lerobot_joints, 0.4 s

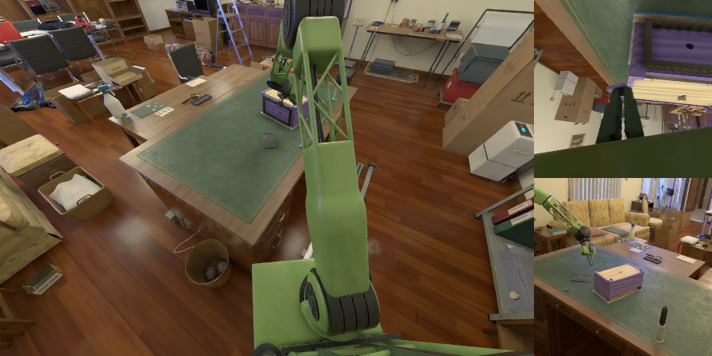R joints -3 45 87 -60 41 81, 1042 -79 198, 37 -55 -75, 59 76 -27, 7. Torso joints 580. Base. Head -5 50. Camera 17 188 737, 64 -6 -77, -9 -100 0
{"j1.pos": -3.5, "j2.pos": 45.1, "j3.pos": 87.4, "j4.pos": -60.3, "j5.pos": 40.7, "j6.pos": 81.0, "grip.pos": 6, "t1.pos": 580.0, "forward.pos": 0.0, "left.pos": 0.0, "turn_left.pos": 0.0, "pan.pos": -5.0, "tilt.pos": 50.1}

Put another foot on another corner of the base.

{"j1.pos": -3.0, "j2.pos": 47.4, "j3.pos": 85.5, "j4.pos": -70.2, "j5.pos": 37.5, "j6.pos": 106.2, "grip.pos": 0, "t1.pos": 580.0, "forward.pos": 0.1, "left.pos": 0.0, "turn_left.pos": 0.0, "pan.pos": -5.1, "tilt.pos": 50.1}
